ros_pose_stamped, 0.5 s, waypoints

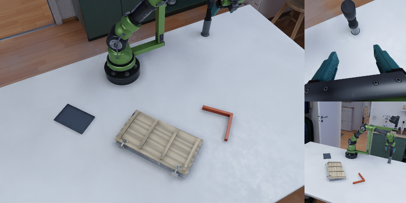R 56 492 226, -45 8 -89, 18 98 0, 79. Camera 854 -260 967, -53 26 -81, 45 90 0
pose: {position: {x: 0.0558, y: 0.4919, z: 0.2264}, orientation: {x: -0.089, y: -0.968, z: -0.021, w: 0.235}}
gripper: {position: 0.0791}

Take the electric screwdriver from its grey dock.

pose: {position: {x: -0.0341, y: 0.5103, z: 0.2163}, orientation: {x: -0.084, y: -0.963, z: -0.024, w: 0.255}}
